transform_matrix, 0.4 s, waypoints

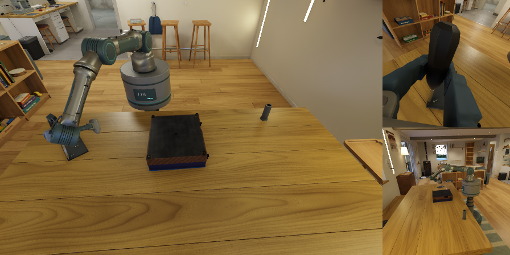R 576 -327 897, -66 -58 -48, -58 80 -16, 31. Base. Camera 1224 226 1467, -74 7 -67, 7 100 2
matrix: -0.476 -0.581 -0.661 0.576 -0.174 0.798 -0.576 -0.327 0.862 -0.159 -0.481 0.897; gripper: 0.031
base: 0.000 0.000 0.000

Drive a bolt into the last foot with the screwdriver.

matrix: -0.478 -0.580 -0.660 0.579 -0.171 0.798 -0.578 -0.325 0.862 -0.163 -0.480 0.896; gripper: 0.000
